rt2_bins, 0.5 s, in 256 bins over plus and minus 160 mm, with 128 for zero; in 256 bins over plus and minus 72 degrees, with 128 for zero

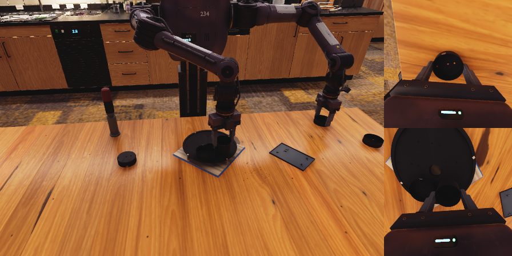R 482 71 843, 0 0 -100, -27 96 0, 61. L 277 597 780, 0 0 -100, 99 12 0, 72. Base. Camera 1248 -107 1420, -83 6 -55, 8 100 -1

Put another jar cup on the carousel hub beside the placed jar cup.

0 128 128 135 128 128 128 136 128 128 128 128 128 128 110 128 128 128
